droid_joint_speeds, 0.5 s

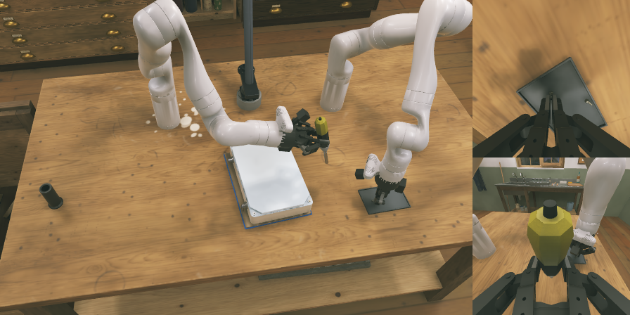R joints 12 41 -19 110 -93 51 -30, 420 140 236, -7 94 -34, 100 8 1, 32. L joints -17 47 -25 100 32 40 93, 536 344 29, 2 3 -100, -86 51 0, 2. Camera 1148 -214 1131, -61 8 -79, 14 99 0

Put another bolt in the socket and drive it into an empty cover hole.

[0.02, 0.05, 0.00, -0.02, -0.03, -0.01, 0.04, 1.00, -0.22, 0.00, -0.23, -0.08, -0.28, 0.20, 0.16, 1.00]
